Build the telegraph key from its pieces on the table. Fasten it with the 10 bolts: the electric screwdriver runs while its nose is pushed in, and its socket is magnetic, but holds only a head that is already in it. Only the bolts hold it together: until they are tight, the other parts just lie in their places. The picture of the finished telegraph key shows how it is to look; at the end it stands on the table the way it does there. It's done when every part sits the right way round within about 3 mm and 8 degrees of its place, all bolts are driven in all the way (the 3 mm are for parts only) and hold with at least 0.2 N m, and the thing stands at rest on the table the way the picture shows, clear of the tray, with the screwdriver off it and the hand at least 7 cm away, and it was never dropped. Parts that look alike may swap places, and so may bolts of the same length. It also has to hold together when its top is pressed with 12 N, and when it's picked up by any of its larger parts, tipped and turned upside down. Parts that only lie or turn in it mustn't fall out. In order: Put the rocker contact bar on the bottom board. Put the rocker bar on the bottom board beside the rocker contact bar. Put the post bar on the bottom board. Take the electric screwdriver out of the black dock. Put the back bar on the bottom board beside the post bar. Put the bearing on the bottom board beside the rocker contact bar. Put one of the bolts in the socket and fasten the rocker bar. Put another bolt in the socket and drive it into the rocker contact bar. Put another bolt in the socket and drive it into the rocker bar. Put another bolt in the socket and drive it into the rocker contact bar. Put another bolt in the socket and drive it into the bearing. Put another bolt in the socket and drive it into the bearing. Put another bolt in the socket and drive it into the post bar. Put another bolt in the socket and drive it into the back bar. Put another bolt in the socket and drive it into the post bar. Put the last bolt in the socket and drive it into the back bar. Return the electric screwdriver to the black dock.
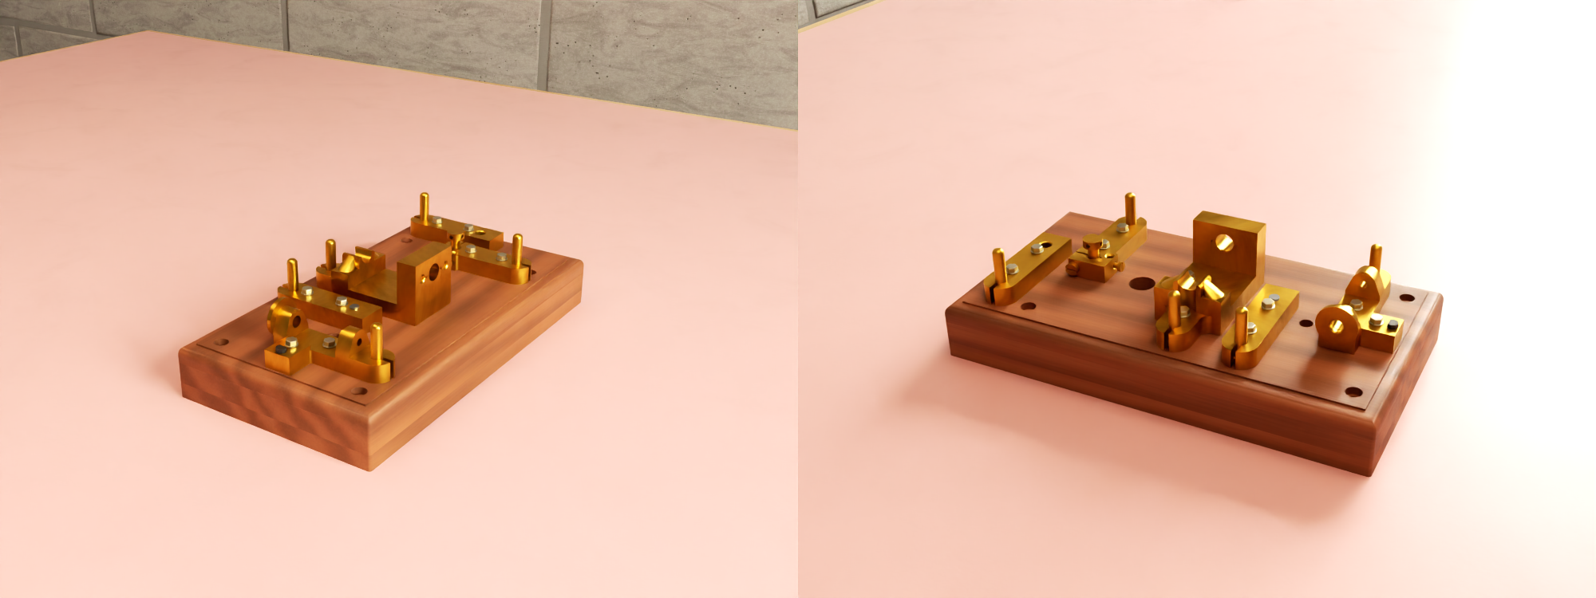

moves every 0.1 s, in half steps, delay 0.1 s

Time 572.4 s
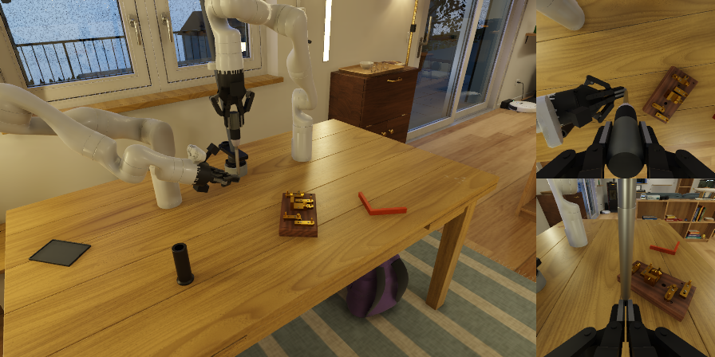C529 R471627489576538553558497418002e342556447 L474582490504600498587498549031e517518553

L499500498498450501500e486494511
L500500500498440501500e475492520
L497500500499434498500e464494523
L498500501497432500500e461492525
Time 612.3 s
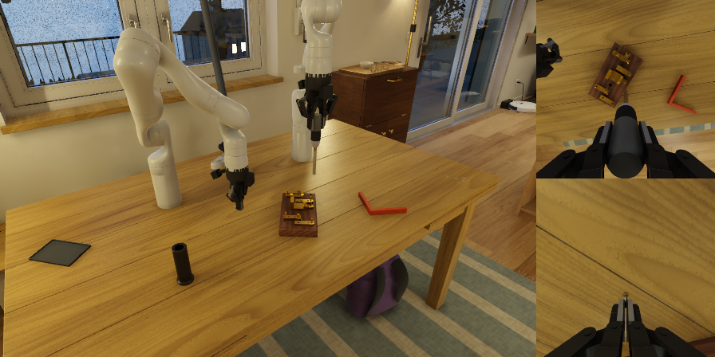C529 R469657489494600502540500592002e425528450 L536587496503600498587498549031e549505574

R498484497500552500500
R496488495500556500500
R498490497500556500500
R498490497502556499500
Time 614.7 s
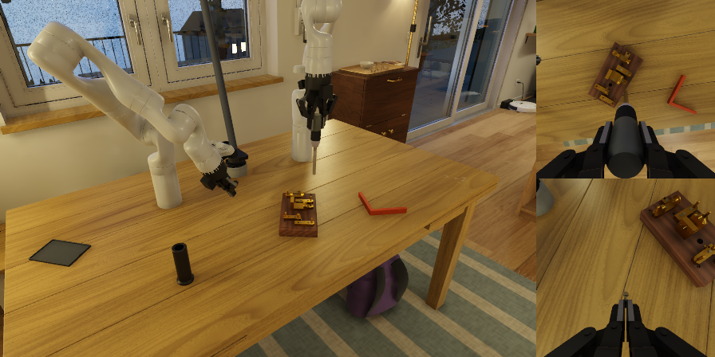C529 R467640488536583543578498438002e379524454 L536587496503600498587498549031e549505575

R495486496530510474500
R495486496529510475500
R496484498528510474500
R495484496528510474500
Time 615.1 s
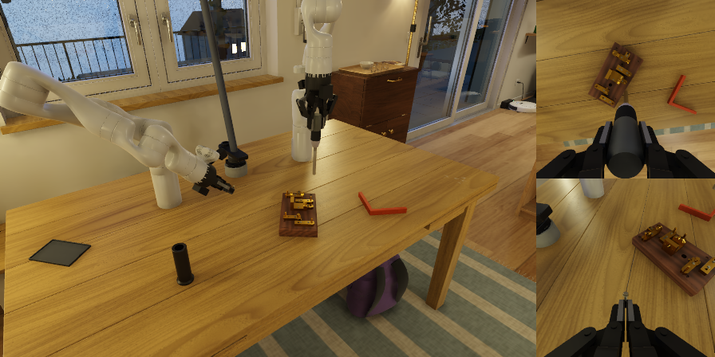C529 R466636487554564555573498432002e357543445 L536587496503600498587498549031e549505575

R495484496526510472500
R496484495525510473500
R496484495525510473500
R494484495525510473500
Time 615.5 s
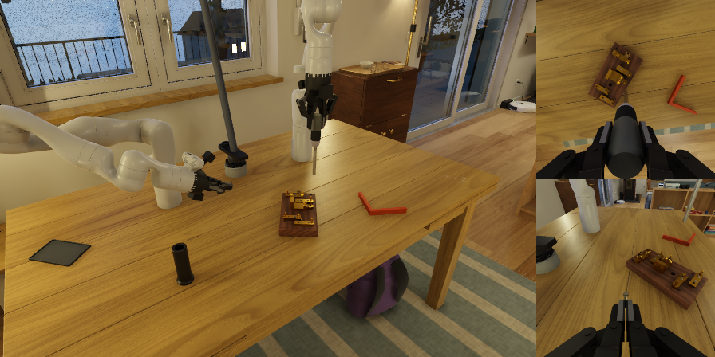C529 R464632486569541560567497426002e339567444 L536587496503600498587498549031e549505575

R494484495524512472500
R498484497522510473500
R503488500519508475500
R511492507514508482500
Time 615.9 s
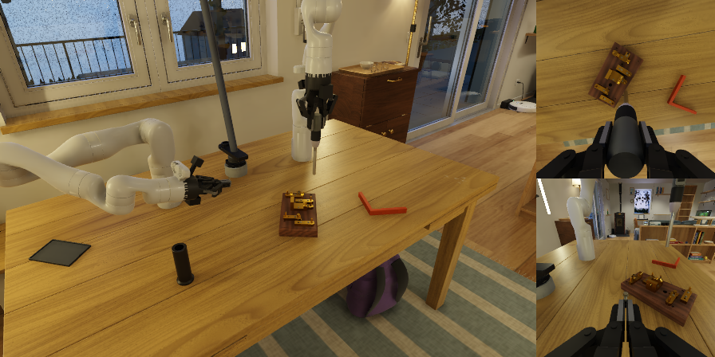C529 R463628485579515559560497420002e326593448 L536587496503600498587498549031e549505575

R521496514509506488500
R527496522505502494500
R526498520
R519500515
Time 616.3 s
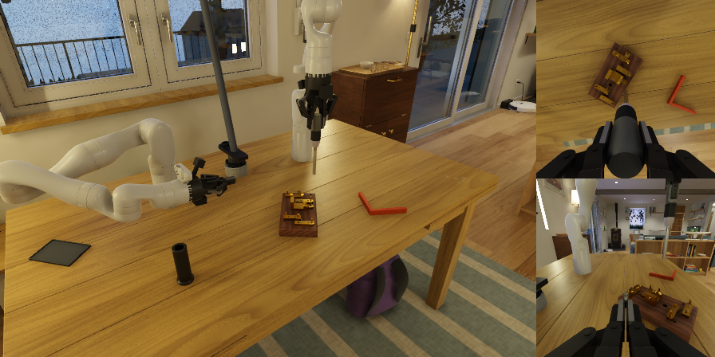C529 R468627488582505557557497418002e325607449 L536587496503600498587498549031e549505575

R513500510
R506500505
hold
hold
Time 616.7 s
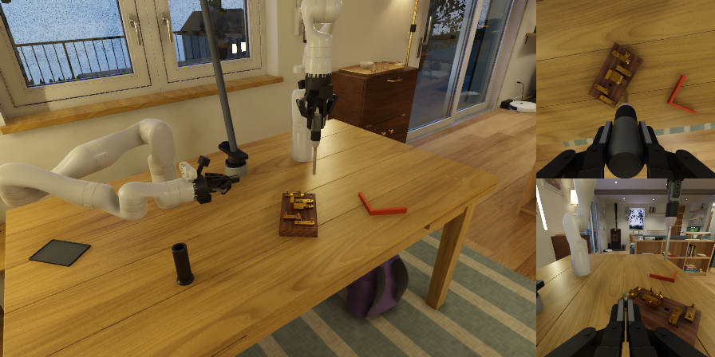C529 R470627490582505557557497418002e327607447 L536587496503600498587498549031e549505574

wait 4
L494498499
L486496498
L465492497500504500500
L445488497500508500500
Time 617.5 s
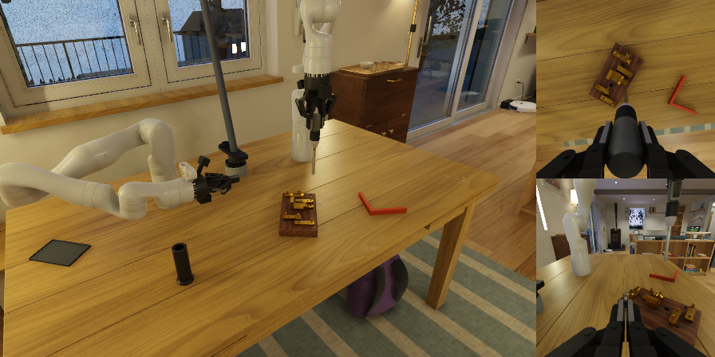C529 R470627490582505557557497418002e327607447 L535587496503600498587498549031e549505574

L421484496500510500500
L405482495500510500500
L394480497500512500500
L391480496499512498500
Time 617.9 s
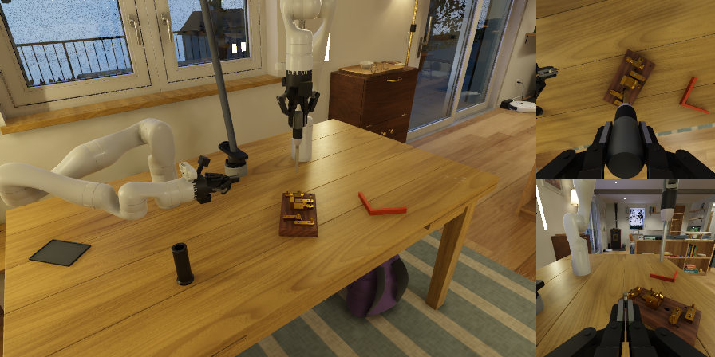C529 R470627490582505557557497418002e327607446 L519584495503600498590498543031e544506571

L389478495500512500500
L391474493500512500500
L399480490500512500500
L409486487500510500500
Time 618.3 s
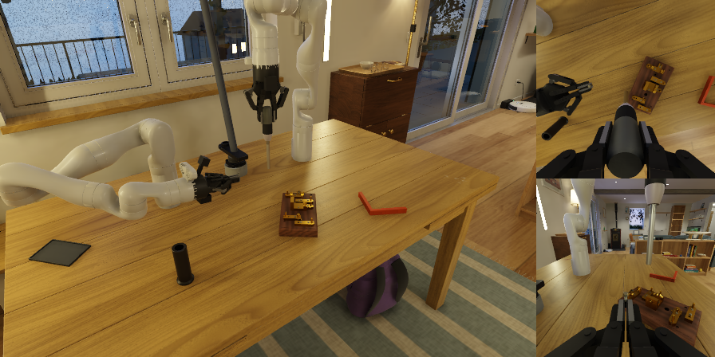C529 R470627490582505557557497418002e327607446 L496579494503600498594498535031e533510563

L426496486500506500500
L439500487
L453504488
L467504490
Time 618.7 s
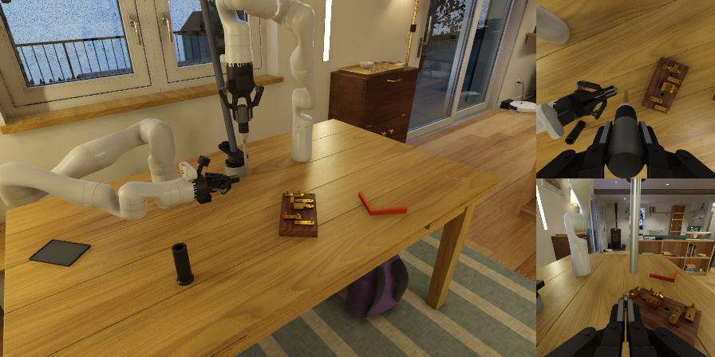C529 R470627490582505557557497418002e327607447 L479578492503600498595497530031e522516555

L482502493
L490500497
hold
hold
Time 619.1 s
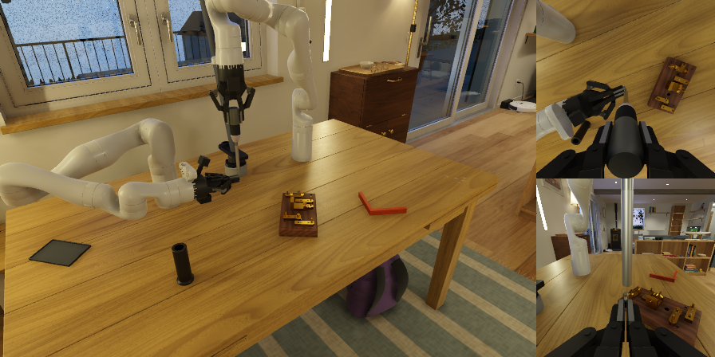C529 R470627490582505557557497418002e327607447 L474578490503600497595498530031e518519552

L500498500
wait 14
L498504501
L498508501
L498510501
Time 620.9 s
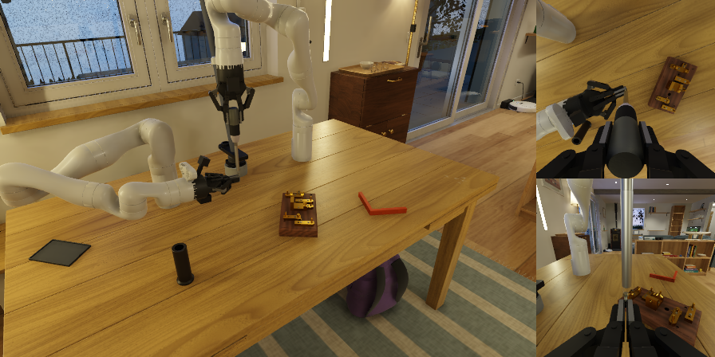C529 R470627490582505557557497418002e327607447 L474579490503600497595498530031e518519552

L498508501
L498506501
L500504500
hold
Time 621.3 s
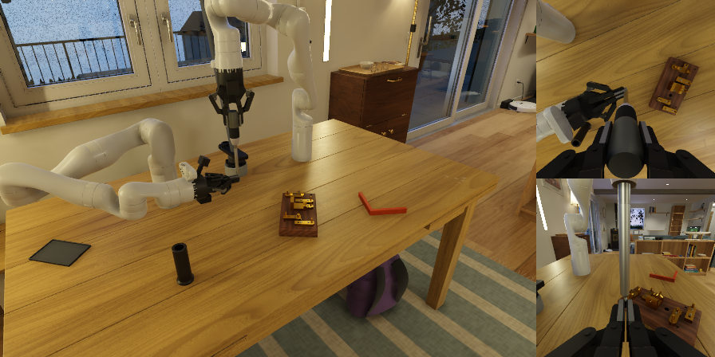C529 R470627490582506557557497418002e327607447 L473581490503600497595498530031e519519553

hold
hold
L501502502
hold
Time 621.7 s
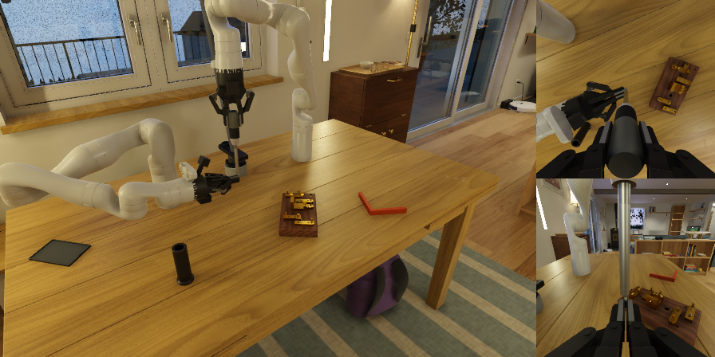C529 R470627490582506557557497418002e327607447 L473581490503600497595498530031e519519553

hold
hold
L502502499
L503502498
hold
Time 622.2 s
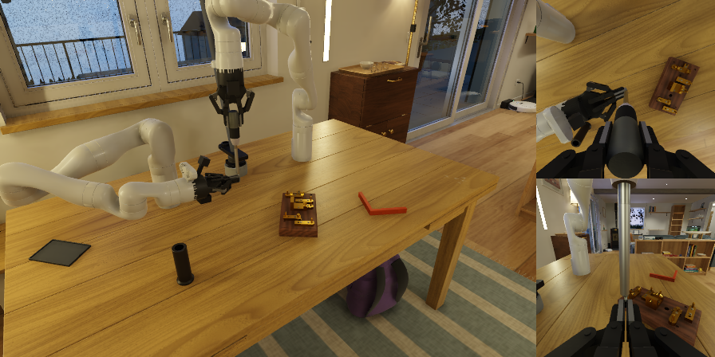C529 R470627490582506557557497418002e327607446 L474581490503600497595498530031e519518553

L501500502
hold
L497500500
L498500497
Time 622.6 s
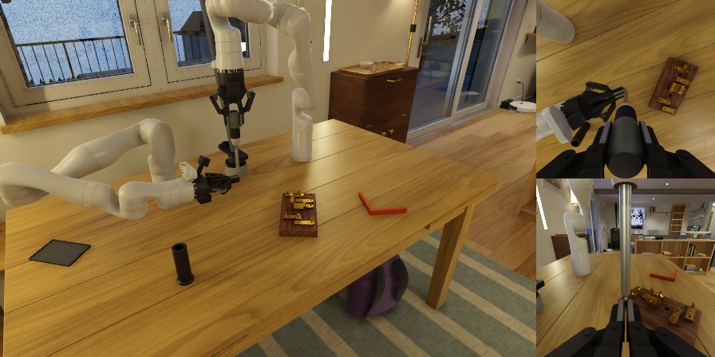C529 R470627490582506557557497418002e327607446 L474581491503600497595498530031e519518553

hold
L500500500498490501500e496492511
L500500500498468501500
L500502500500450500500e484492515
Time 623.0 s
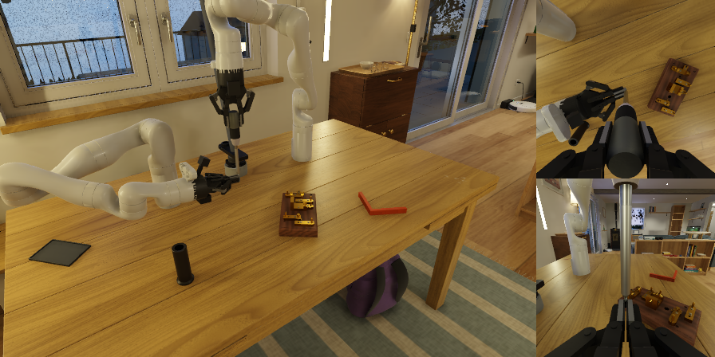C529 R470627490582506557557497418002e327607447 L474581490503600498593498536031e518519553

L497502500500438500500e472492519
L499500498500434500500e464492523
L499500498500434500500e461494525
L500500500497432500500e461494525
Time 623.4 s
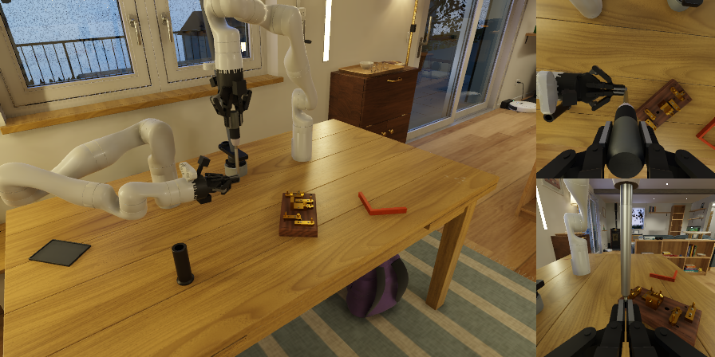C529 R470627490582506557557497418002e327607447 L473581491504600500568497574031e512518556

L500500500499432498500e460496523
L498500501499434498500e459502519
L500502500500438500500
L500502500500446500500
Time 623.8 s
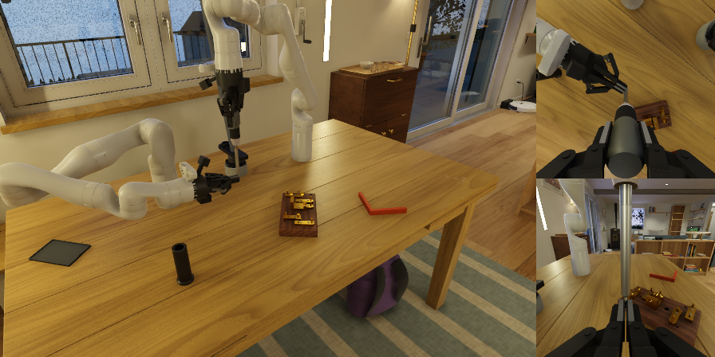C529 R470627490582505557557497418001e327607447 L473581491503600502523498597031e504517560

hold
L500500500499500498500
L500500500500514500500
L500500500500518500500
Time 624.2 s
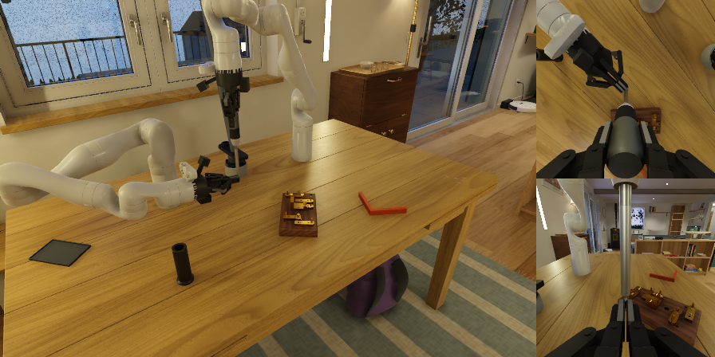C529 R470627490582506557557497418001e327607447 L472581491503600502509498600031e503518561

L500502500500518500500
L500502500500518500500
L500502500500512500500
hold
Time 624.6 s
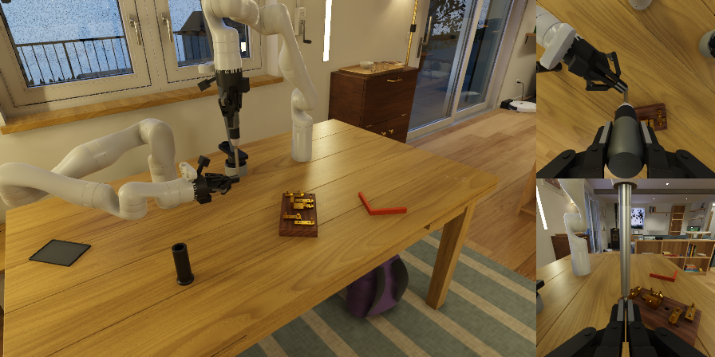C529 R470627490582506557557497418001e327607447 L472581491504600501521498598031e503517561

hold
hold
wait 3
L502500503
L504500505
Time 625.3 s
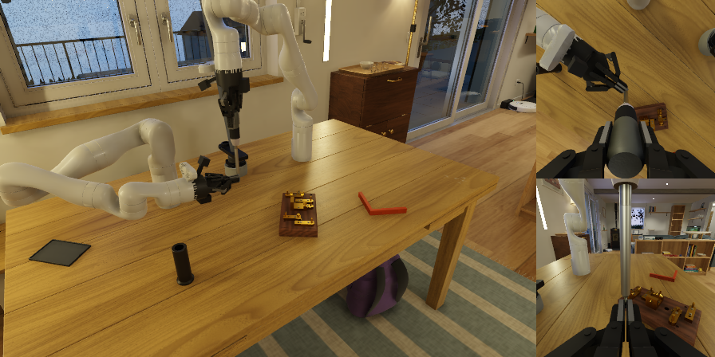C529 R470627490582506557557497418001e327607447 L472581491504600501522498598031e504517561

L501500504
L498500501
L499500498
L502500496
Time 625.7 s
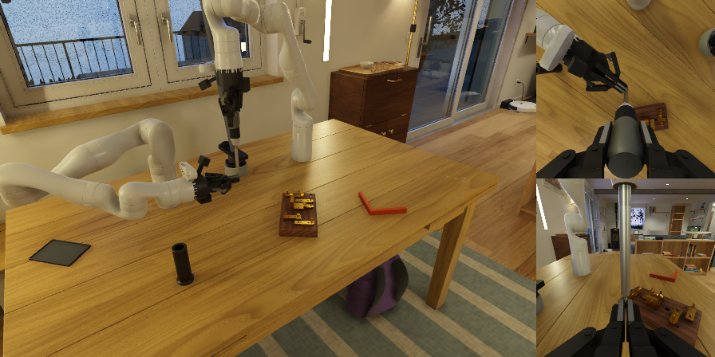C529 R470627490582506557557497418001e328607446 L472581492504600501522499598031e504516562

hold
L502500499500506500500
L498500501499528498500
L498500501500548500500
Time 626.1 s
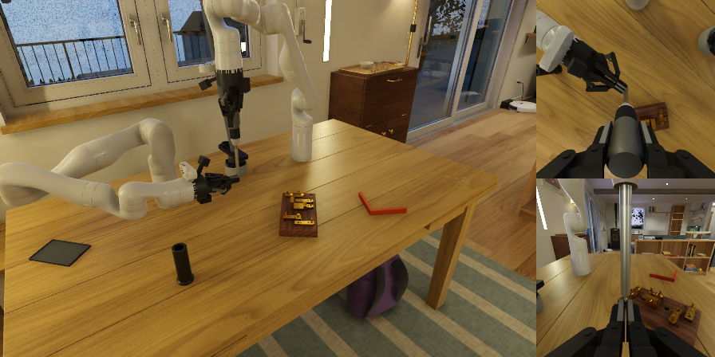C529 R470627490582506557557497418001e327607447 L473581491503600501526498596031e504517561

L497500500500560500500e523500487
L499500498500566500500e535502480
L497500500500568500500e540502479
L500500500501568502500e543502477
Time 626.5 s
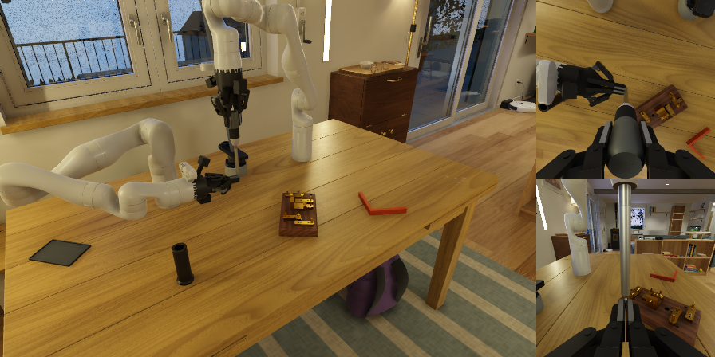C529 R470627490582506557557497418001e327607447 L473581491505600499567498575031e508517559

L500500500501568502500e542506475
L497500500501566502500e539508475
L497498500501562502500
L497498500501556502500
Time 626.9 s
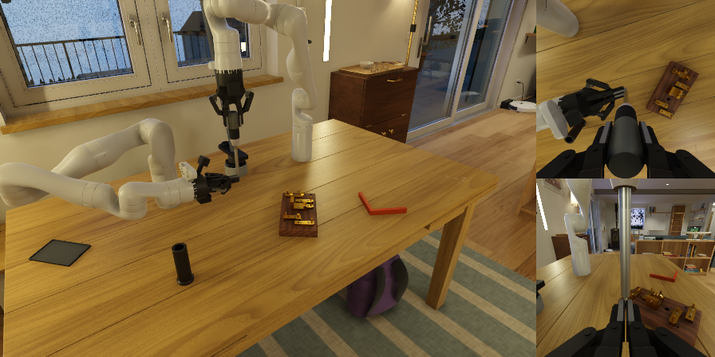C529 R470627490582505557557497418002e327607447 L473582490504600498594497533031e516518554

L500498500500536503500
L500498500500506503500
L500498500500488503500
L498498501500482500500
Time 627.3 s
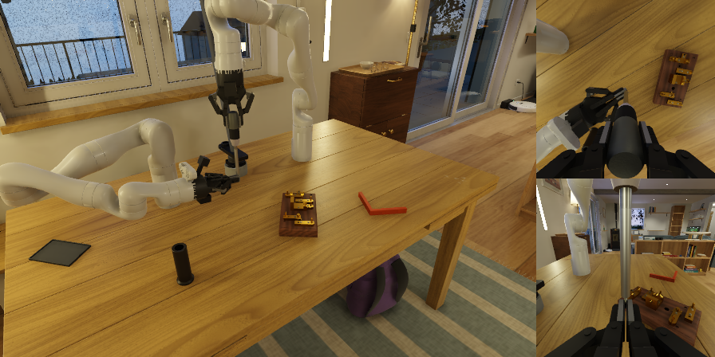C529 R470627490582505557557497418001e327607447 L473582490503600497599498516031e518519553

L497498500500482500500
L497500500498482501500
L500500500500486503500
hold
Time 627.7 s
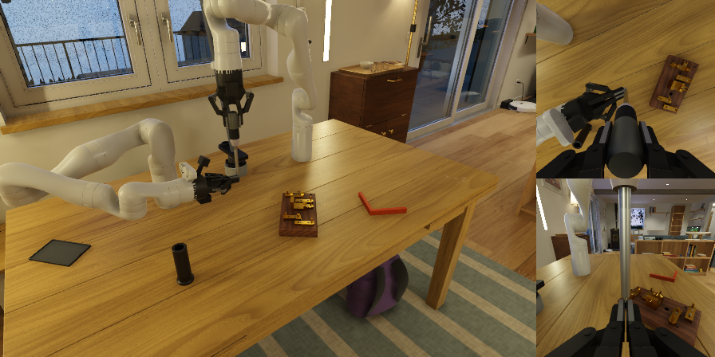C529 R470627490582505557557497418002e327607447 L473582490504600497596497528031e517519553

hold
hold
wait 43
R500500500500500500514
R500500500500500500504
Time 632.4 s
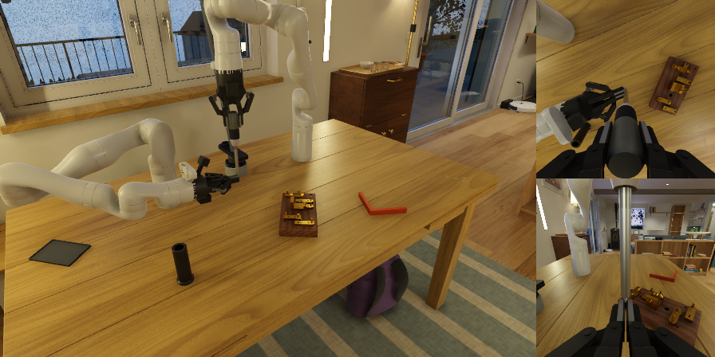C529 R470627490582505557557497418002e327607447 L473582490504600497596497529031e517518553

hold
L503496498
R499500498 L503496500
R492498493 L510498503
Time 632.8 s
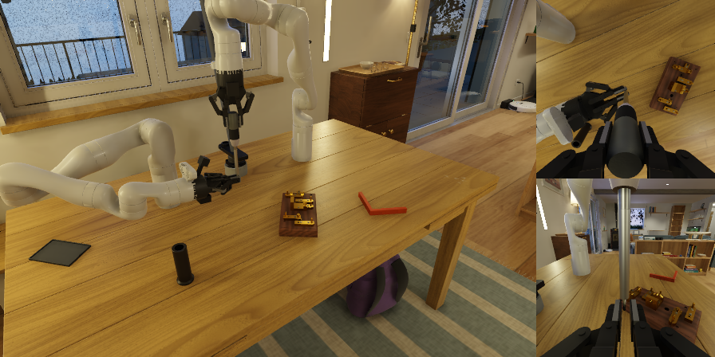C529 R470627490582505557557497418010e327607447 L473582490503600497596498529031e518518553

R482496486 L520502502
R471490479500502497500 L536510497
R462480474500500497540 L552522492
R455464469502500496540 L570534486
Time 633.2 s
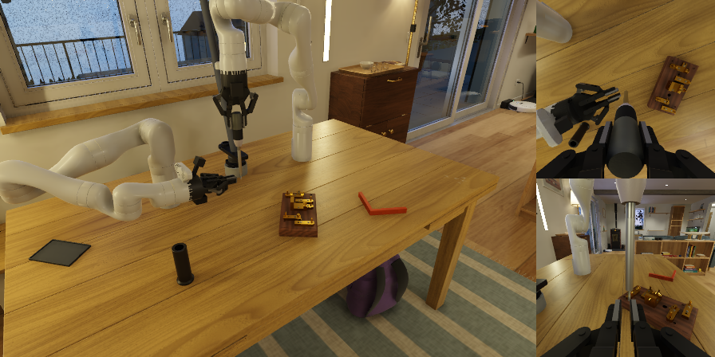C529 R467626487582505557557497418010e324607450 L477583490503600497596498529031e521516555

R449450464505500494540 L581542483
R446440463507498492527 L590542478
R447436460507498492500 L593540473
R454440467505498491500 L590540476
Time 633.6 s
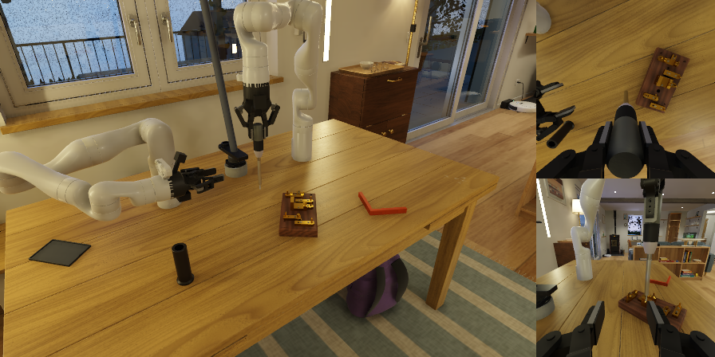C529 R456616480583500556556497417051e316603459 L494592486503600497596498529031e531514556

R464452473505498491500 L579542481
R477468483 L560542486
R487480490503500498500 L541542488
L522542493
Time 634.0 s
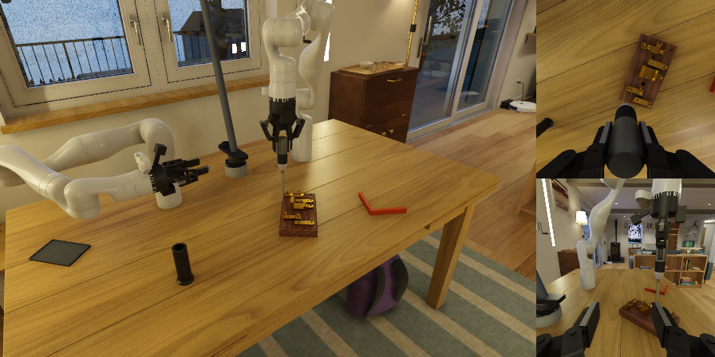C529 R447606474582495557557497418060e313601464 L511601482502600497596498529031e540515555

L512542496
L506534498
L502528499
L500518500
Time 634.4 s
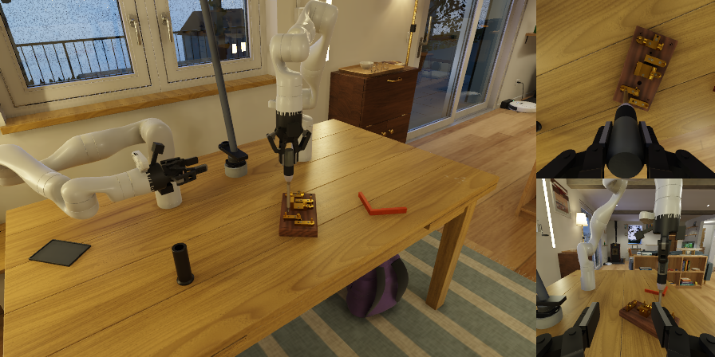C529 R447605473582494556556497417060e312601464 L514610481503600497596498529031e542516553

L498510501
hold
hold
hold
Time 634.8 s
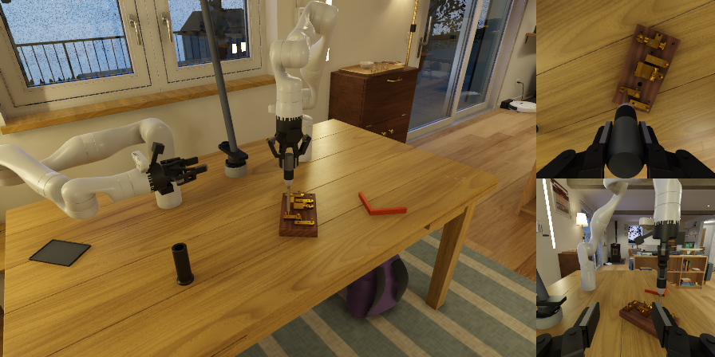C529 R447605473582494557556497418060e312601464 L514613481503600497596498530031e542517553

hold
hold
hold
hold
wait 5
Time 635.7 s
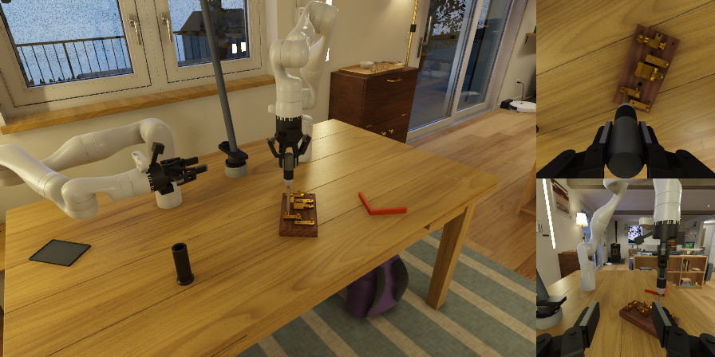C529 R447605473582494557556497418060e312601464 L514613481503600497596498530031e542517553

hold
hold
hold
hold
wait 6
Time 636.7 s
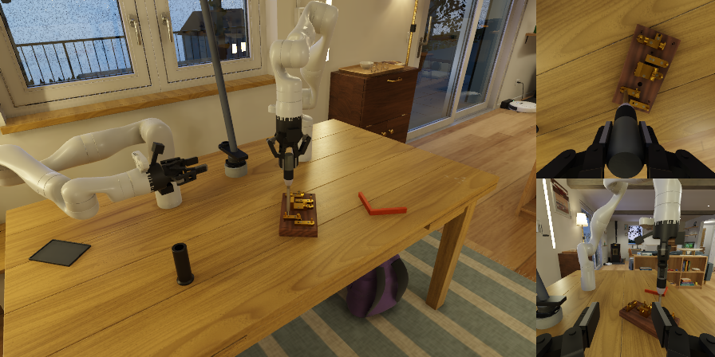C529 R447605473582494557556497418060e312601464 L514613481503600497596498530031e542517553

hold
hold
hold
L502500499
L500502497
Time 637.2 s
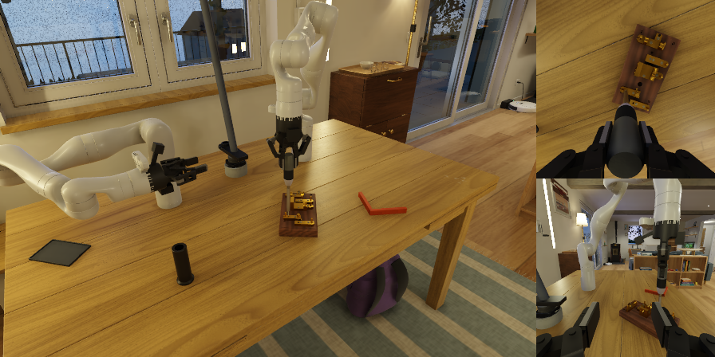C529 R447605473582494557556497418060e312601464 L514613481503600497596498529031e542517553

L500504497
L500504497
L500504497
L499504498
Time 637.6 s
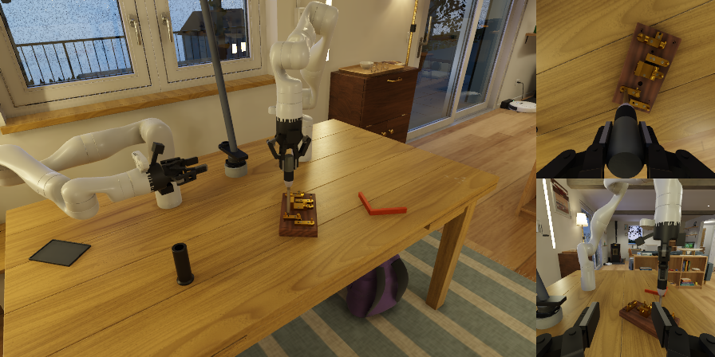C529 R447605473582494557556497418060e312601464 L514614480503600497596498529031e542517552

L500504500
L500506500
hold
hold
hold
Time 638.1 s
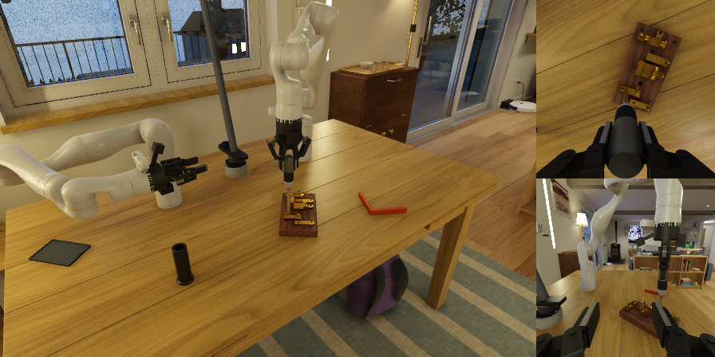C529 R447605473582494557556497418060e312601464 L514614480503600497596498529031e542518552

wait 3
L502502499
L503498498
L503498500
L499498506
L495498504
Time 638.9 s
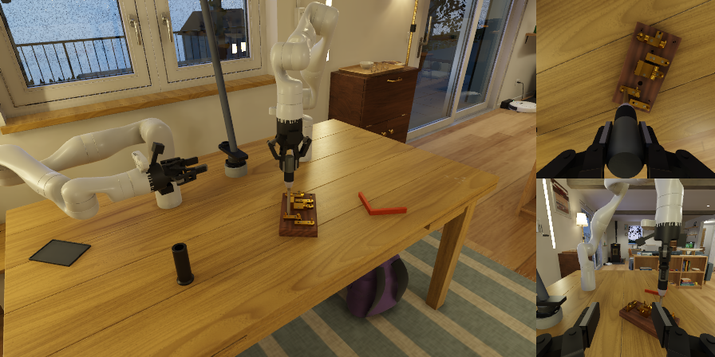C529 R447605473582494557556497418060e312601464 L515614480502600498596498529031e543518552

L493498498
L498496494
L506498498
L507498502
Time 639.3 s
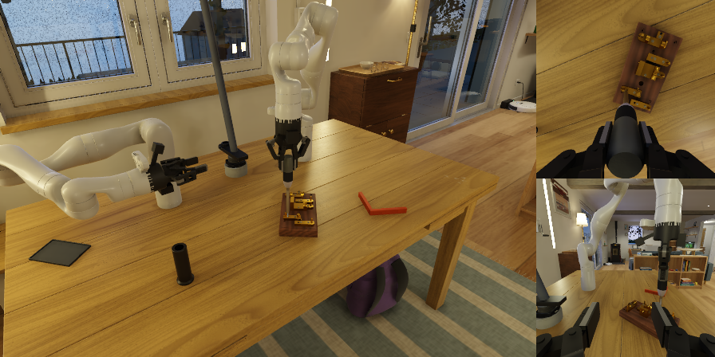C529 R447605473582494557556497418060e312601464 L514614480503600498596498529031e542518552

L501496507
L492498503
L495498494
hold
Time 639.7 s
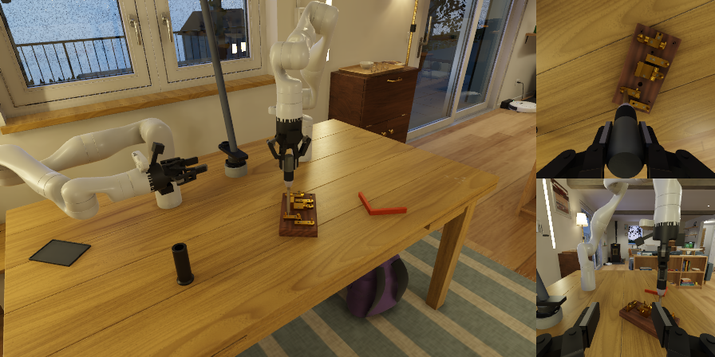C529 R447605473582494557556497418060e312601464 L514614480503600497596498530031e542517553

L503500500
L502500503
L501502502
hold
